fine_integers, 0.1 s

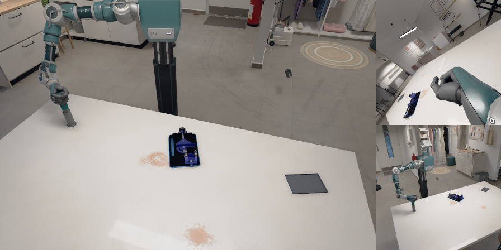R 379 -411 197, 18 97 -17, 98 -19 -5, 0, tips 39 67 102, 21 42 68, 5 39 71, -9 31 70, -21 30 69. Base. Camera 1344 182 886, -75 -2 -66, -2 100 0
37908,-41076,19727,-15064,-11860,-12082,0,3864,6665,10238,2082,4250,6823,541,3876,7067,-941,3124,6971,-2097,3047,6885,0,0,0

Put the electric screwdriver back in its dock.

37949,-41070,19732,-15042,-11911,-12092,0,6364,9165,8438,2282,7150,10223,440,6676,10467,-1241,5724,9571,-2697,4547,7985,-2,-4,0
